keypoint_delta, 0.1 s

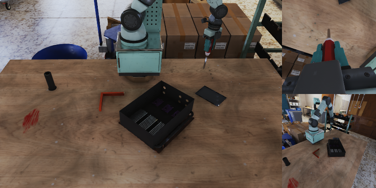R 389 693 1148, -3 100 -2, -80 -3 -60, 27. Camera 897, 0 67 74, 100 0 0

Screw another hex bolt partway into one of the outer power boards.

R484469458479499482519500518
